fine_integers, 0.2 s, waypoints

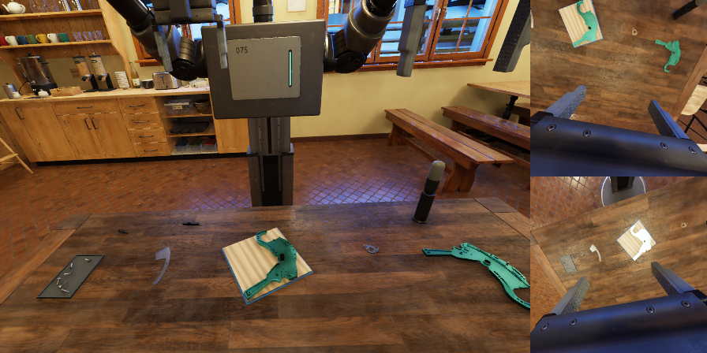R 362 -137 542, 0 0 -100, 0 100 0, 110. L 579 257 539, 0 0 -100, 0 100 0, 110. Base. Camera 913 33 572, -87 -5 -49, -3 100 -5
36224,-13674,54205,-21,-31406,17,11000,57924,25657,53925,57,31408,7,11000,0,0,0

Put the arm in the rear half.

36200,-13698,54204,-21,-31406,19,11000,57425,25792,52909,57,31408,7,11000,-1,0,-5
